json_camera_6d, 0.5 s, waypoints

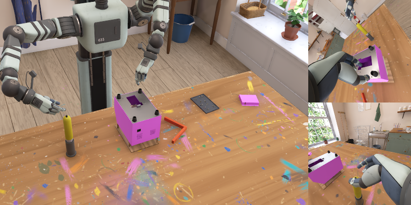R -386 16 1419, 56 19 81, 64 51 -57, 23, tips 13 15 105, 13 63 105, 5 37 62, -8 34 55. L -64 -104 1649, -7 78 62, 50 -51 70, 19, tips 12 -17 104, 13 -62 105, 6 -36 62, -9 -34 55. Base. Camera 1218, 7 -77 -63
{"right": {"position": [-0.386, 0.016, 1.419], "rotation": [0.520, -0.837, -0.168, 0.643, 0.513, -0.568], "gripper": 0.023, "thumb": [0.013, 0.015, 0.105], "index": [0.013, 0.063, 0.105], "middle": [0.005, 0.037, 0.062], "ring": [-0.008, 0.034, 0.055]}, "left": {"position": [-0.064, -0.104, 1.649], "rotation": [-0.863, -0.362, 0.352, 0.500, -0.508, 0.701], "gripper": 0.019, "thumb": [0.012, -0.017, 0.104], "index": [0.013, -0.062, 0.105], "middle": [0.006, -0.036, 0.062], "ring": [-0.009, -0.034, 0.055]}, "base": [0.000, 0.000, 0.000]}

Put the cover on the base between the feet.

{"right": {"position": [-0.386, 0.017, 1.419], "rotation": [0.520, -0.837, -0.168, 0.643, 0.514, -0.568], "gripper": 0.023, "thumb": [0.013, 0.015, 0.105], "index": [0.013, 0.063, 0.105], "middle": [0.006, 0.037, 0.062], "ring": [-0.008, 0.034, 0.055]}, "left": {"position": [-0.063, -0.107, 1.646], "rotation": [-0.863, -0.363, 0.351, 0.499, -0.509, 0.701], "gripper": 0.019, "thumb": [0.012, -0.017, 0.104], "index": [0.013, -0.063, 0.105], "middle": [0.006, -0.037, 0.062], "ring": [-0.009, -0.034, 0.055]}, "base": [0.000, 0.000, 0.000]}
